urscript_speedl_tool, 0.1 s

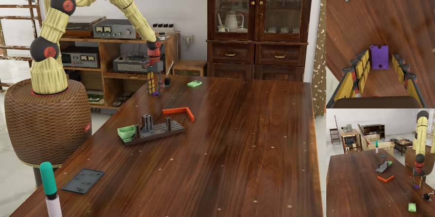R -78 785 2114, -1 100 -2, 76 0 -64, 51. Base. Camera 809, -2 39 92, 100 4 0

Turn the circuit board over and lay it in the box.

speedl(in_tool([0.000, 0.000, 0.000, 0.00, 0.00, 0.00]), a=5)
rq_move(188)
set_base([0.000, 0.000, 0.00])
